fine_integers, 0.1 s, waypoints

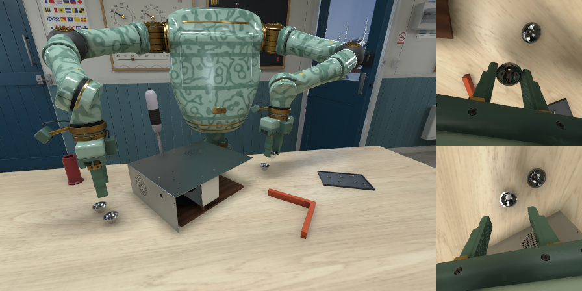R 524 -335 110, -1 0 -100, -95 -30 1, 54. L 370 150 99, -4 -5 -100, -47 88 -3, 35. Base. Camera 981 -118 364, -93 12 -35, 14 99 -1
52441,-33500,10959,25260,-18536,-117,5392,36975,14992,9875,7403,-30013,634,3497,0,0,0

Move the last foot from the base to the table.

52406,-33503,10893,25377,-18429,-128,5392,36973,15910,3428,7399,-29966,173,3100,-23,14,11
